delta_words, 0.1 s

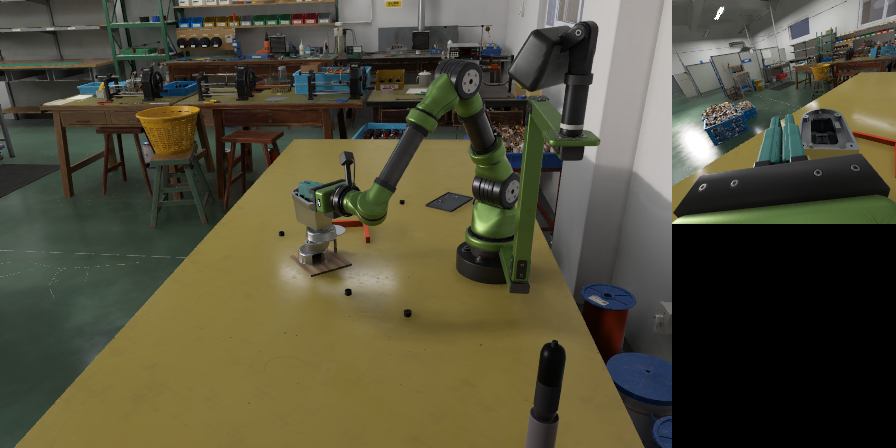R -84 406 1170, -65 5 76, 76 0 65, 6. Camera 648, -1 39 92, 100 4 0

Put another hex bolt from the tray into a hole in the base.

R right 21 down 2 away 17 tipaway 0 close 6
